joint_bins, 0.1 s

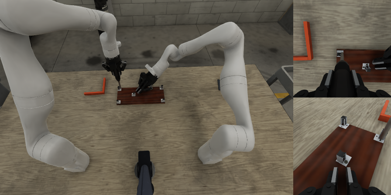R joints -7 70 -40 81 -16 52 117, 479 9 39, -39 68 -61, 87 50 0, 13. L joints 21 30 -4 92 4 57 -27, 509 140 182, 4 0 -100, 0 -100 0, 28. Camera -90 -4 813, 55 -3 -84, -5 -100 0

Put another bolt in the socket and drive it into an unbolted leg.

128 128 128 128 128 128 128 39 128 128 128 128 128 128 128 1
